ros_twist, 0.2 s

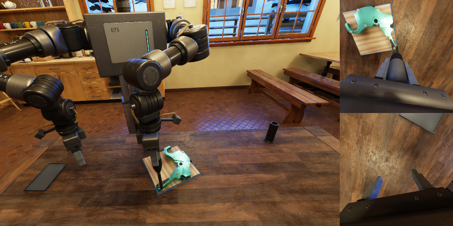R 389 -299 143, 0 0 -100, -97 -26 0, 80. L 558 -26 187, 3 1 -100, 97 -26 3, 35. Base. Camera 938 -85 572, -83 26 -49, 33 94 -5

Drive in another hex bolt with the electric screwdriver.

right_twist: {linear: {x: 0.000, y: 0.000, z: 0.000}, angular: {x: 0.00, y: 0.00, z: 0.00}}
right_gripper: {position: 0.080}
left_twist: {linear: {x: 0.000, y: 0.000, z: 0.000}, angular: {x: 0.00, y: 0.00, z: 0.00}}
left_gripper: {position: 0.000}
cmd_vel: {linear: {x: 0.000, y: 0.000}, angular: {z: 0.00}}
